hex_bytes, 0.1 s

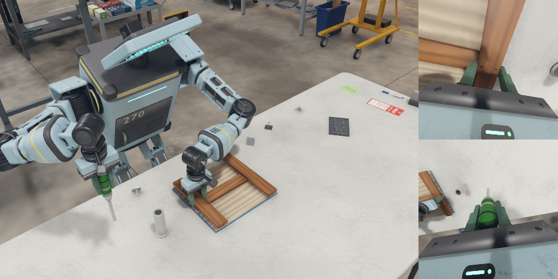R -346 790 831, 0 100 0, -79 0 -62, 31. L -92 1087 1059, 0 100 0, -80 0 -60, 46. Base. Camera 1122, -3 60 80, 100 4 0

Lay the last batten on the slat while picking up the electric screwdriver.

800800800800800800FEF8037F67FA800800800ABE800800800
